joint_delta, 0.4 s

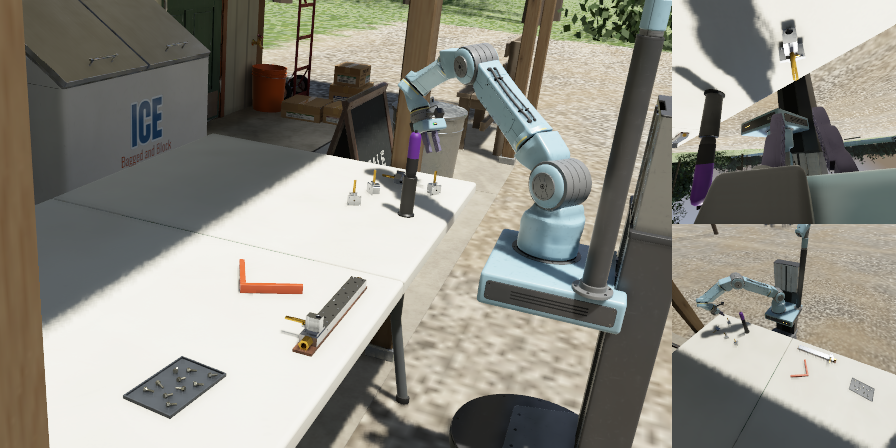R joints 35 51 -11 69 -34 110 -51, 462 -364 140, -44 27 -86, -49 -87 -2, 29. Torso joints 455. Base. Camera -8 1811 720, 30 -88 -36, -93 -35 9

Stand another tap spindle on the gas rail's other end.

R504588497457494517511500 B500500500
